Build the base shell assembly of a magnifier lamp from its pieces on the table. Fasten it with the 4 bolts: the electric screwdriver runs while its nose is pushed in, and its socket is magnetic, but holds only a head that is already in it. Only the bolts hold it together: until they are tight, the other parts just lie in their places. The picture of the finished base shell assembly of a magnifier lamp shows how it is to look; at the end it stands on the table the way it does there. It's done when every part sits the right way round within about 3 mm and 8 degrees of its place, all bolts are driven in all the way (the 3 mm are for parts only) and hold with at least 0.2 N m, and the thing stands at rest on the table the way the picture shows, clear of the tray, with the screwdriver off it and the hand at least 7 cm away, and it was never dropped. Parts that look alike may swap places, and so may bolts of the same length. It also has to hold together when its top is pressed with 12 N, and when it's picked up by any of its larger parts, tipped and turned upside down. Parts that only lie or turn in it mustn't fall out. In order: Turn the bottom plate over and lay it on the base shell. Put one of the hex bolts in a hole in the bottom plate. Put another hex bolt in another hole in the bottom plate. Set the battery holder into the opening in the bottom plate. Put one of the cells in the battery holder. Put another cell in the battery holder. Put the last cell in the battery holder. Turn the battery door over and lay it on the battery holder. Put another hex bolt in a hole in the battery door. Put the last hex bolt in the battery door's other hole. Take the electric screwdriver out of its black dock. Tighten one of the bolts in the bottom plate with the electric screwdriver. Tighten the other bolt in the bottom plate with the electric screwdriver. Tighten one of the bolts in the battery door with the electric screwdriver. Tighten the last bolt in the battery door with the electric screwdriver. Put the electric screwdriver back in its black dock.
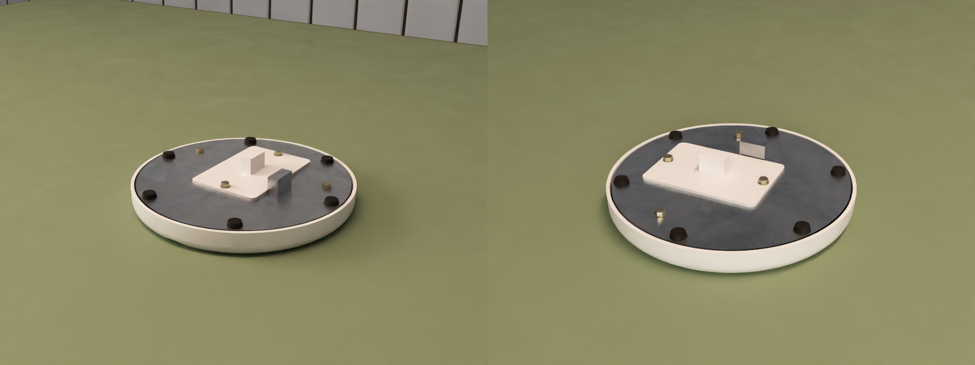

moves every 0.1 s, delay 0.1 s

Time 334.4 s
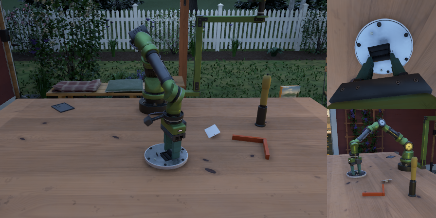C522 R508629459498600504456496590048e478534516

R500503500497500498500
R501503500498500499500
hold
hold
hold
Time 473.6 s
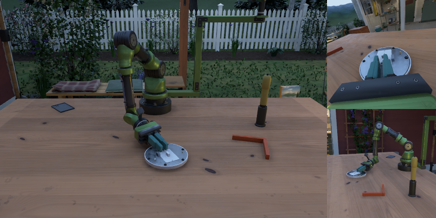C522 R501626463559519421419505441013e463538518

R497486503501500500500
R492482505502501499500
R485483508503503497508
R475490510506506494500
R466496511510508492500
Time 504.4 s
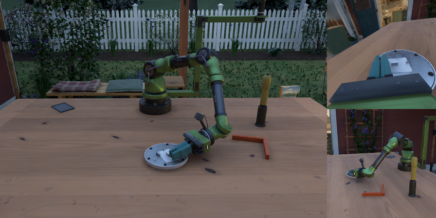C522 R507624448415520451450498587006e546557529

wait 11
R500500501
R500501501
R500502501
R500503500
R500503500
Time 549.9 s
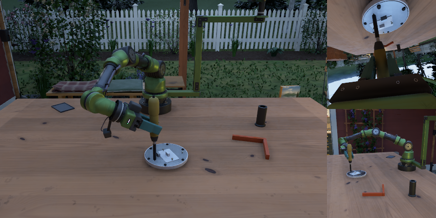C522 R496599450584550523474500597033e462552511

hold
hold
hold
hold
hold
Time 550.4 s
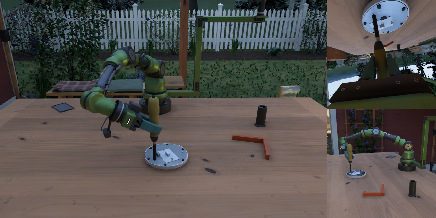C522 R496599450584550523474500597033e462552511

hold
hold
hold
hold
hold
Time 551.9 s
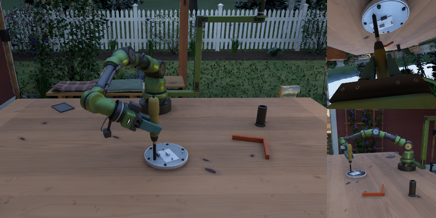C522 R496599450584550523474500597033e462552511

hold
hold
hold
hold
hold
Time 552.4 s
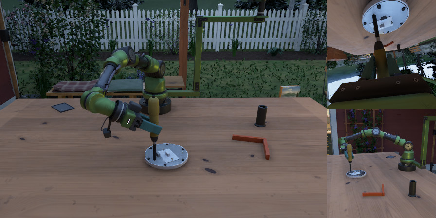C522 R496599450584550523474500597033e462552511

hold
hold
hold
hold
hold
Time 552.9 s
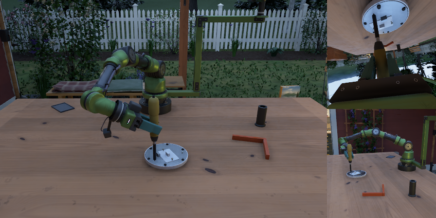C522 R496599450584550523474500597033e462552511

R498504500499500498500
R497504501499500497500
R497503501
hold
R500503500
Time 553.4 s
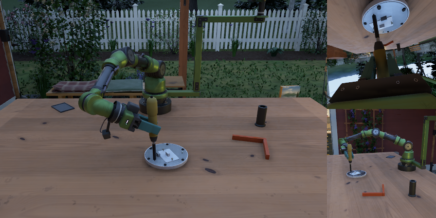C522 R495599450585547522474501597033e461553511

hold
hold
hold
hold
hold
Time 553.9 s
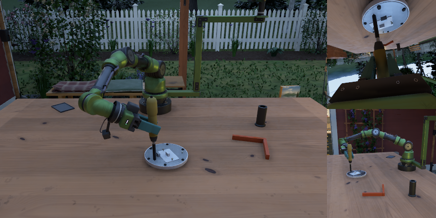C522 R495599450585547522474501597033e461553511

hold
hold
hold
hold
hold
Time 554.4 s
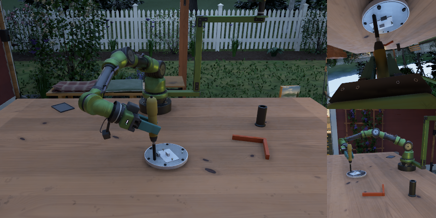C522 R495599450585547522474501597033e461553511

hold
hold
hold
hold
hold
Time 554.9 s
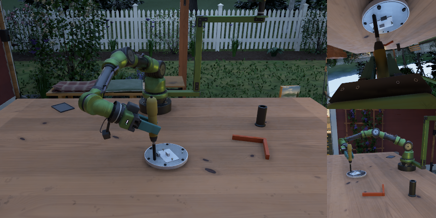C522 R495599450585547522474501597033e461553511

hold
hold
hold
hold
hold
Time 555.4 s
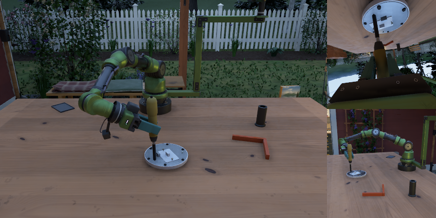C522 R495599450585547522474501597033e461553511

hold
hold
hold
hold
hold
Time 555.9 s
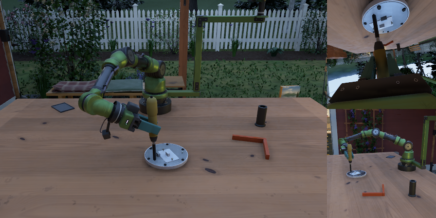C522 R495599450585547522474501597033e461553511

hold
hold
R499503500499500499500
R498504501499500498500
R498504501499500498500
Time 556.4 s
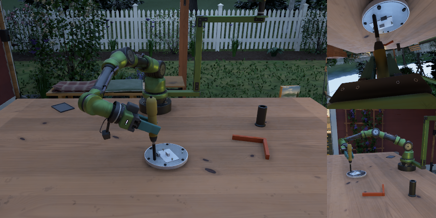C522 R495599450586546522474502597033e461553511

hold
R499503500
hold
hold
hold
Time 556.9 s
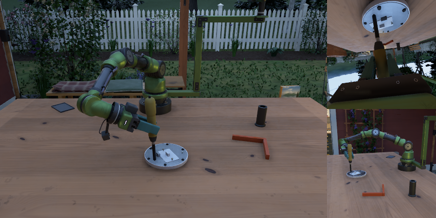C522 R495600450586545522474503597033e460554511

hold
hold
hold
hold
hold
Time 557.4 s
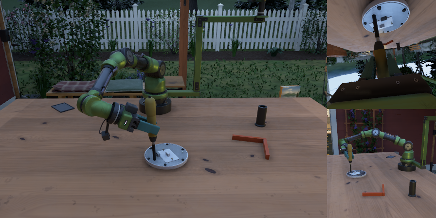C522 R495600450586545522474503597033e460554511

hold
hold
hold
hold
hold
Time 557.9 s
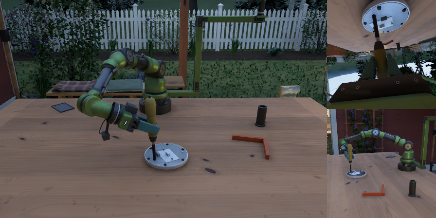C522 R495600450586545522474503597033e460554511

hold
hold
hold
hold
hold
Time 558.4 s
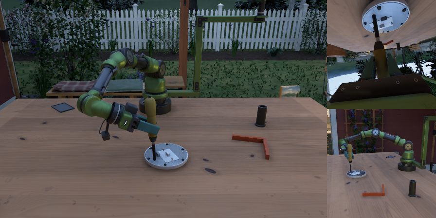C522 R495600450586545522474503597033e460554511

hold
hold
hold
hold
hold
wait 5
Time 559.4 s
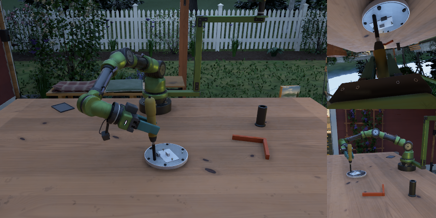C522 R495600450586545522474503597033e460554511

R500503500
R503503499500500503500
R505504498501500505500
R504504499501500504500
hold
hold
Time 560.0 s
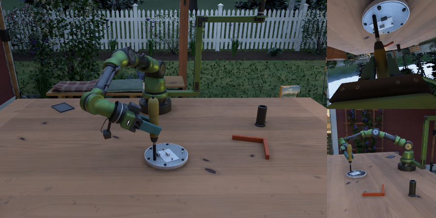C522 R496600450584549523474500597033e462553511

hold
hold
hold
R500503500
R500504500
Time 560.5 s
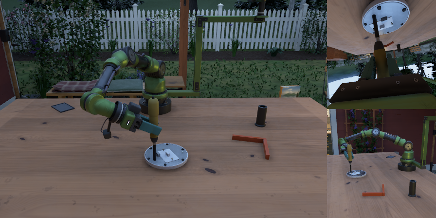C522 R496600450584549523474500597033e462553511

hold
hold
hold
hold
hold
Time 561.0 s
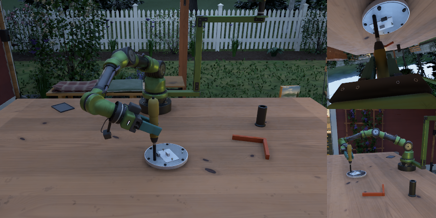C522 R496600450584549523474500597033e462553511

R500504500
hold
hold
hold
hold
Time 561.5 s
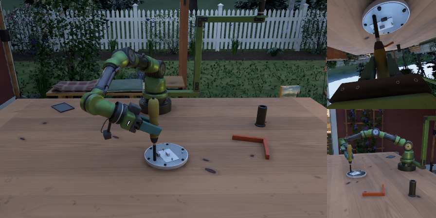C522 R496600450584549523474500597033e462553510

hold
hold
hold
R500504501
hold
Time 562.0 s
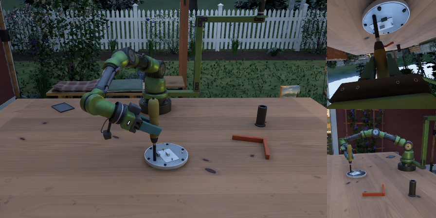C522 R496600450584549523474500597033e462553510

hold
hold
hold
hold
hold
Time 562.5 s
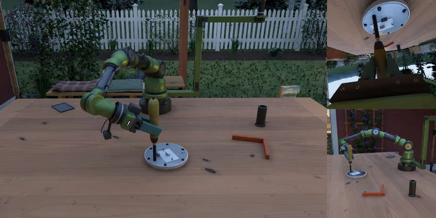C522 R496601450584549523474500597033e462553511

hold
hold
hold
hold
hold
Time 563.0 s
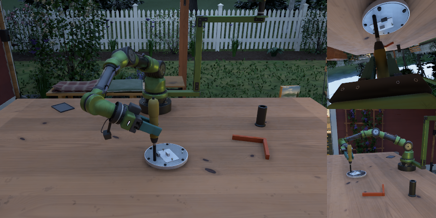C522 R496601450584549523474500597033e462553511

hold
hold
hold
hold
hold
hold
